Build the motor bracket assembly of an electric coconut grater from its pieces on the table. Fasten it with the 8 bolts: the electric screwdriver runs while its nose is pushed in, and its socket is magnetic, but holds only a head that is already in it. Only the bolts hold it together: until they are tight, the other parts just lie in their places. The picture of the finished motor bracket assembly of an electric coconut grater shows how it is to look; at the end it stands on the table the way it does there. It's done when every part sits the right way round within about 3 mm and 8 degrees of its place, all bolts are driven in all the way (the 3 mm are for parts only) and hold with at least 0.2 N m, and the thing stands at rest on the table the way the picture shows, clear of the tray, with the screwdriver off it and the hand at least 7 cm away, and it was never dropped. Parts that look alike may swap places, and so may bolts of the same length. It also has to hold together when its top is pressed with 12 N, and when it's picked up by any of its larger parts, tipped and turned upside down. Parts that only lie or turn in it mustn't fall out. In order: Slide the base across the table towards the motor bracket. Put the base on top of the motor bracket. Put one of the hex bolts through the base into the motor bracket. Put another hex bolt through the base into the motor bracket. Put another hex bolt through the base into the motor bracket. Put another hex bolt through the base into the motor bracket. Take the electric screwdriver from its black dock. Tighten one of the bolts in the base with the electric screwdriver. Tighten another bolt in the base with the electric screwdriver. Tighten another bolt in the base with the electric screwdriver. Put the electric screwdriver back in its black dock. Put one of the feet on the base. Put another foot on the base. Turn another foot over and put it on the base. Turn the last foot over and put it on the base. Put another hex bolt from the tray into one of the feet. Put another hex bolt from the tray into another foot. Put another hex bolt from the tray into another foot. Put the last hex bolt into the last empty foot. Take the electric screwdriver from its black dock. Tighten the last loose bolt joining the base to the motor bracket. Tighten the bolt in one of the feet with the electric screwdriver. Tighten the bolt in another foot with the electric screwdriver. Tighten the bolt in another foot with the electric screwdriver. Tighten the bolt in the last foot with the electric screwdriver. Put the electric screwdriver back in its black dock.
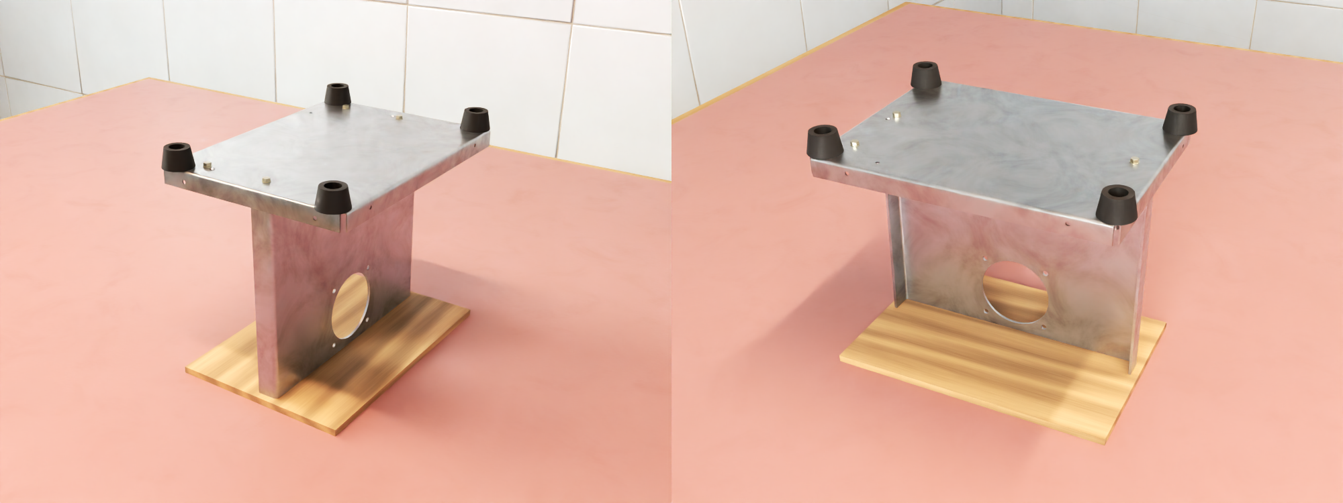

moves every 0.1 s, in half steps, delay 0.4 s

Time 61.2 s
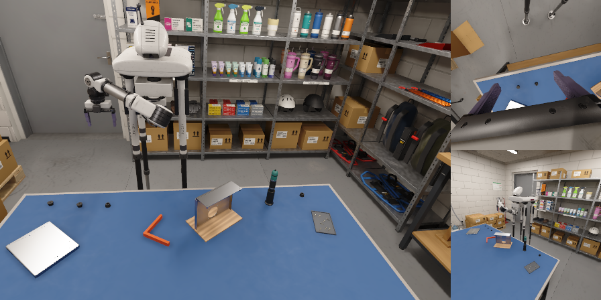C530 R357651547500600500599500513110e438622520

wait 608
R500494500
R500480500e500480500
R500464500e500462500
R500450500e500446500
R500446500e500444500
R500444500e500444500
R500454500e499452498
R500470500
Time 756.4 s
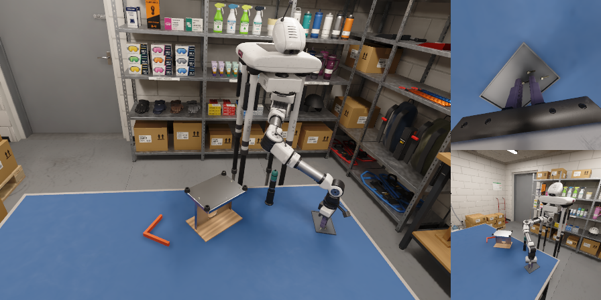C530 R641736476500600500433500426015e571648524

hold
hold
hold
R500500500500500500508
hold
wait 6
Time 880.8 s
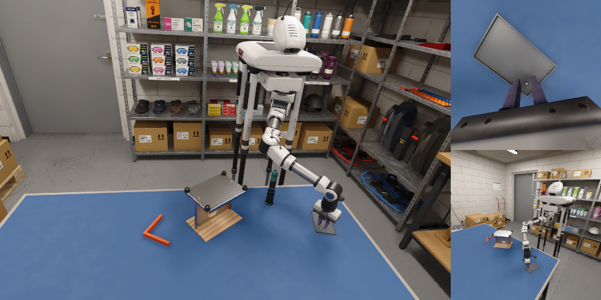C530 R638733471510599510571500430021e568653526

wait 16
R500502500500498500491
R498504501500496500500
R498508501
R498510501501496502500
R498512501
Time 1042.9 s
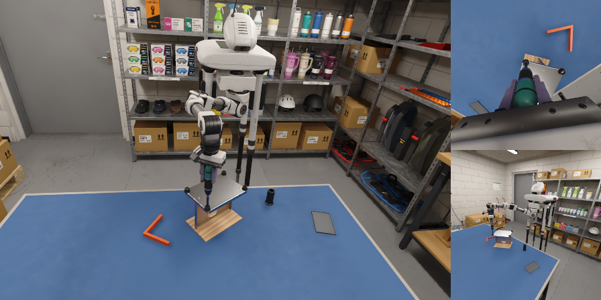C530 R498653445500600499407501537032e477606533

R502500499
R500500500
hold
hold
hold
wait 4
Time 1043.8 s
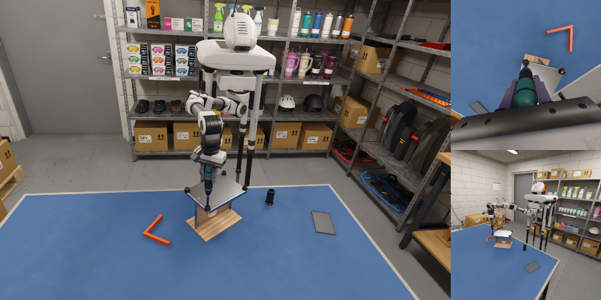C530 R498653445500600499407500537032e477606533

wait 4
R500504500
R500506500
R500510500
hold
R500510500
R500510500
hold
R502510499
hold
R502512499
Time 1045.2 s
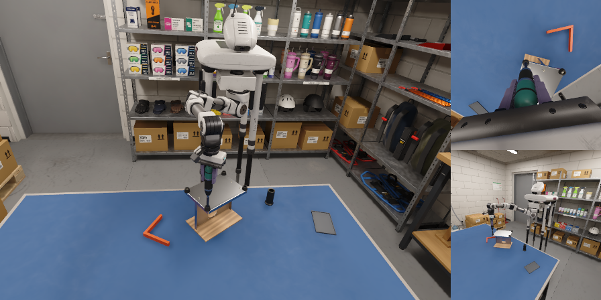C530 R498654446500600499407500537032e477607533

hold
R500512500501500497500
hold
hold
hold
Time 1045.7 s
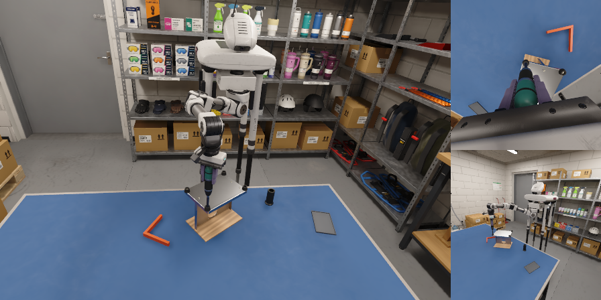C530 R498654446499600499407500537032e477607533

R502510499
hold
hold
hold
hold
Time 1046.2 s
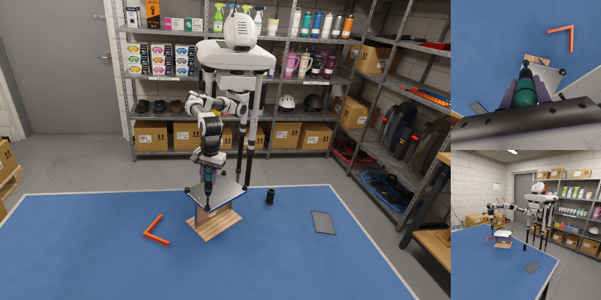C530 R498655446500600499407500537032e477607533

hold
hold
hold
R502512499
hold
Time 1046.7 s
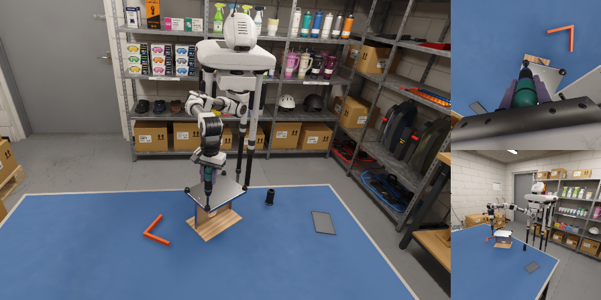C530 R498655446500600499407500537032e477607533

hold
hold
R502512499
hold
R502512499
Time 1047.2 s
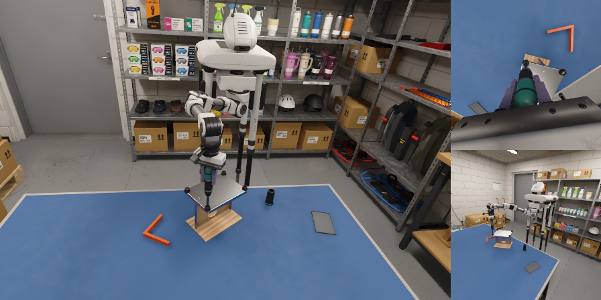C530 R498655446500600499407500537032e477607533

hold
R502512499
R502514499
hold
hold
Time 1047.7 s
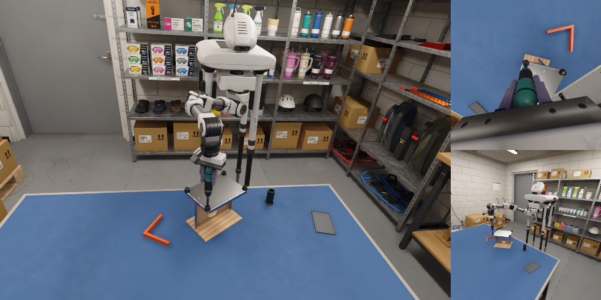C530 R498655446500600499407500537032e477607533

hold
hold
hold
hold
hold
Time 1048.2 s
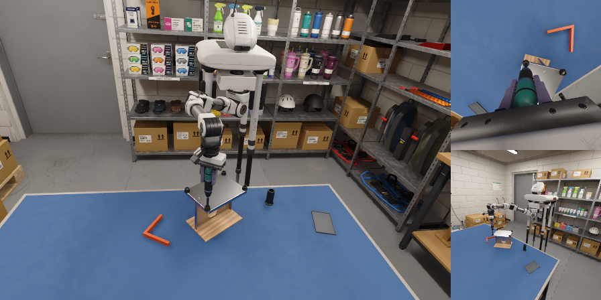C530 R498655446500600499407500537032e477607533

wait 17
R501502497
R501488497
R501472497
R503460501
R504458509
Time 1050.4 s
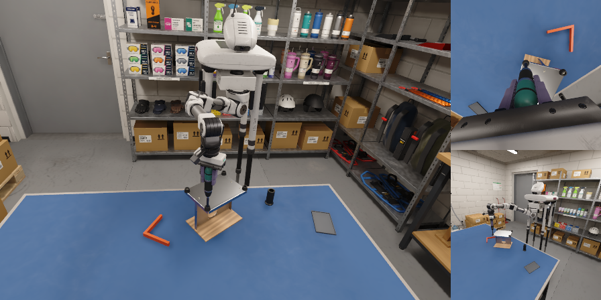C530 R498655446500600499407500537032e477607533

R507476519
R506494517
R504498509
hold
hold
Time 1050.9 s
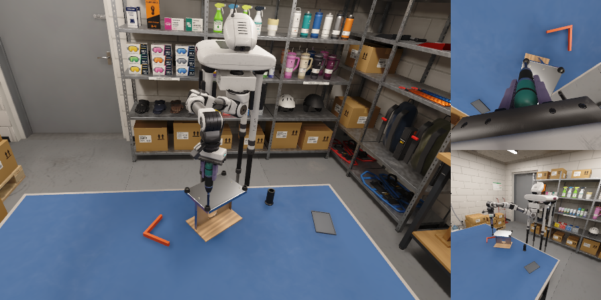C530 R499649446501600499407501537032e477604534

hold
hold
hold
hold
hold
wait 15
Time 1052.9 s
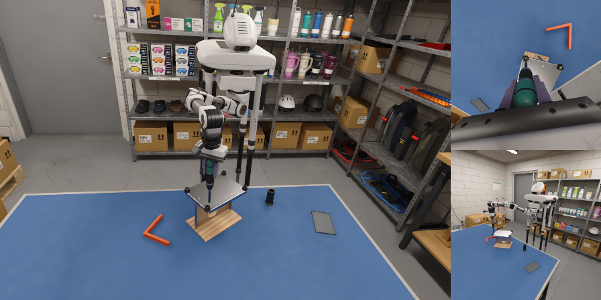C530 R499648448501600499407501537032e476604534

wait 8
R499496503500506500500
R496494506500512500500
R489492514500524500500
R478490524500534500500
R463490539500548500500
R452488553500558500500
R440490565502568499500
R434492571502574499500e443496568
R436498565502572499500
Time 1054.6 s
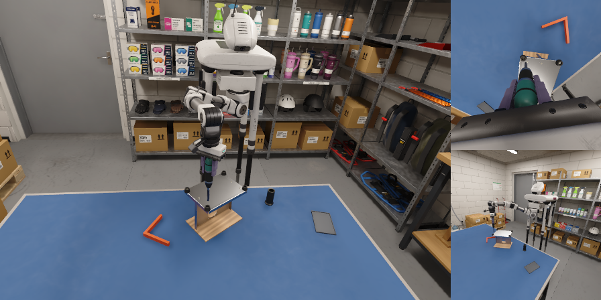C530 R497647451500600499415501553032e472601539

R445502557502564499500
R460504543503552501500e472496544
R475506532501542502500e476508529
R487504519500528500500e481516516
R492504511500518500500
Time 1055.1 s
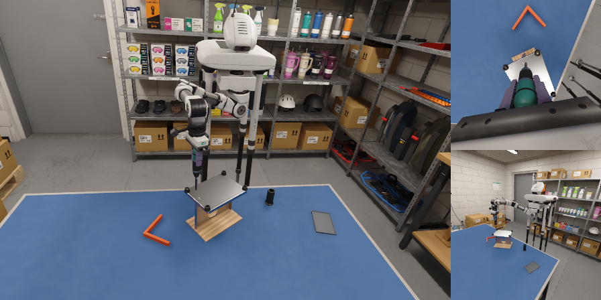C530 R482646467500600499460501591032e460598556

R497500504
hold
hold
hold
hold
